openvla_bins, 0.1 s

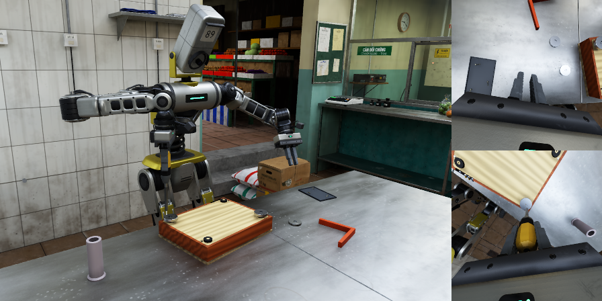R -193 48 1150, -2 97 25, -1 25 -97, 31. L 282 50 1493, 19 96 -22, -91 9 -40, 15. Base. Camera 587, 2 -97 -25

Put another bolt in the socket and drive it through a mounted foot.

130 129 129 128 128 128 0 128 128 128 128 128 128 34 128 128 128
